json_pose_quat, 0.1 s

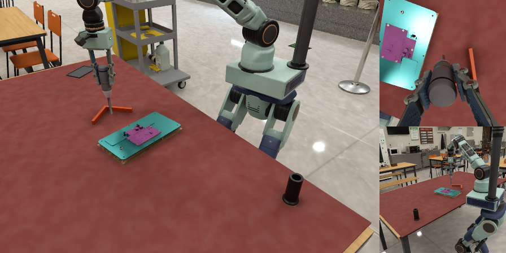R 538 -349 219, 0 1 -100, 53 -85 -1, 36. Base. Camera 1084 533 671, -63 -54 -56, -65 76 -1
{"arm": {"position": [0.538, -0.349, 0.219], "rotation": [0.005, -0.961, -0.277, -0.001], "gripper": 0.036}, "base": [0.000, 0.000, 0.000]}

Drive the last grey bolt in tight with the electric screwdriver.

{"arm": {"position": [0.538, -0.347, 0.221], "rotation": [0.007, -0.961, -0.277, 0.000], "gripper": 0.020}}
